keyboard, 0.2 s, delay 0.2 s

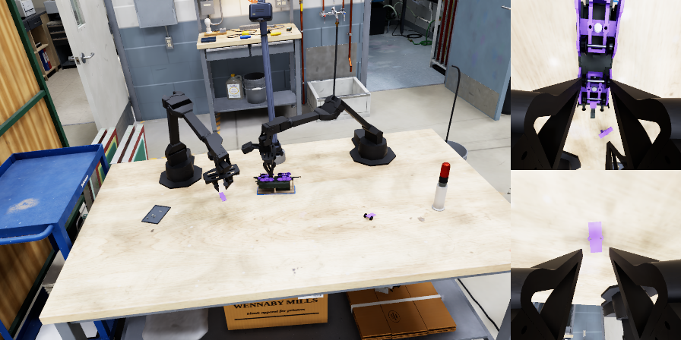R -229 943 1415, -14 94 30, -91 0 -41, 32. L -16 903 1455, -1 100 -1, -7 -1 -100, 32. Camera 1003, -5 52 85, 100 9 0

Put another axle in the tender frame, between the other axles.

L> x3
